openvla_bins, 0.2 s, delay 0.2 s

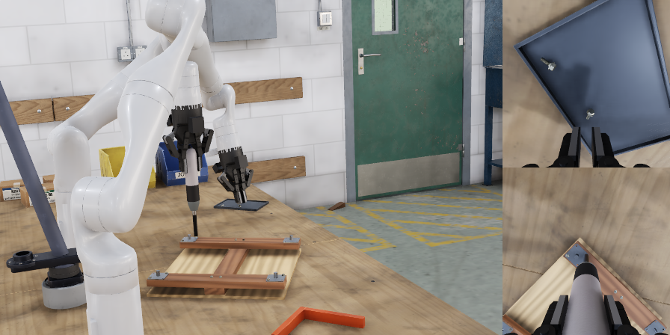R -151 -12 1767, 5 97 22, 82 -17 54, 32. L -34 86 2191, 22 98 0, 77 -17 62, 10. Camera 584, -5 -98 -21

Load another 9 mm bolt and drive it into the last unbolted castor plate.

128 128 128 128 128 128 0 128 128 128 128 128 128 28
